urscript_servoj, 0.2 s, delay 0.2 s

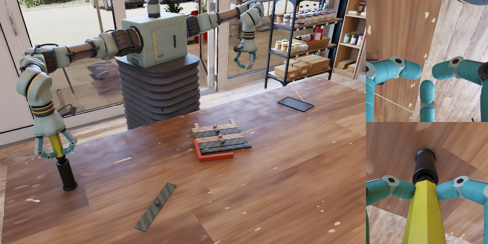R joints 122 83 -121 70 -122 111 145, 372 -670 142, 0 2 -100, 97 -25 0, 25, tips 0 -22 132, 18 9 131, -15 11 130. L joints 113 64 -106 129 -113 106 -122, 369 294 173, 0 0 -100, -88 -47 0, 15, tips 0 15 132, 13 -8 133, -14 -8 133. Torso joints 287. Base. Camera 1198 -836 654, -67 56 -49, 66 75 -5
servoj([2.1226, 1.4568, -2.1194, 1.2255, -2.1208, 1.9356, 2.5229]) # right
rq_move(211) # right
set_thumb([0.000, -0.022, 0.132]) # right
set_index([0.018, 0.009, 0.131]) # right
set_middle([-0.015, 0.011, 0.130]) # right
servoj([1.9719, 1.1161, -1.8469, 2.2552, -1.9665, 1.8431, -2.1261]) # left
rq_move(228) # left
set_thumb([0.000, 0.015, 0.132]) # left
set_index([0.013, -0.008, 0.133]) # left
set_middle([-0.014, -0.008, 0.133]) # left
set_torso([0.287])
set_base([0.000, 0.000, 0.0000])

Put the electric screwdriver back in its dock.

servoj([2.0975, 1.4606, -2.1174, 1.2309, -2.1005, 1.9021, 2.5413]) # right
rq_move(237) # right
set_thumb([0.000, -0.013, 0.127]) # right
set_index([0.008, 0.001, 0.123]) # right
set_middle([-0.006, 0.003, 0.122]) # right
